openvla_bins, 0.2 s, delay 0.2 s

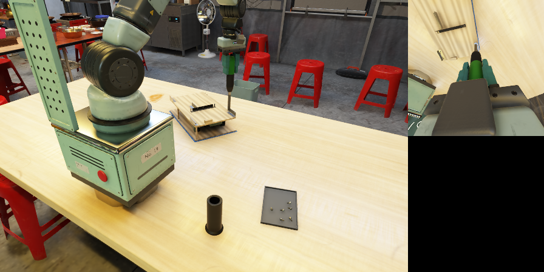R 102 -256 1062, 1 86 51, 91 -22 36, 30. Camera 579, -1 -86 -51

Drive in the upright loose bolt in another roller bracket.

128 128 128 128 128 128 1
